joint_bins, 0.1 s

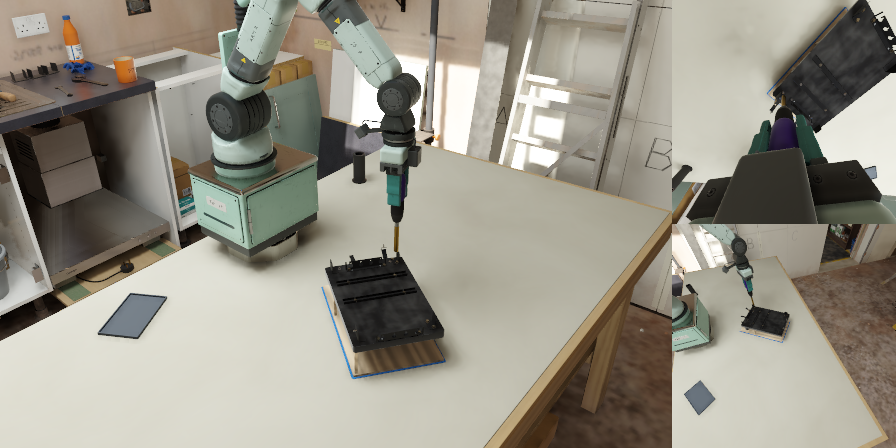R joints -6 23 7 117 -4 40 -2, 406 52 253, 1 0 -100, 31 -95 0, 34. Camera 1074 -875 838, -59 64 -50, 75 66 -3

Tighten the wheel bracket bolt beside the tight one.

128 131 128 129 127 124 129 0
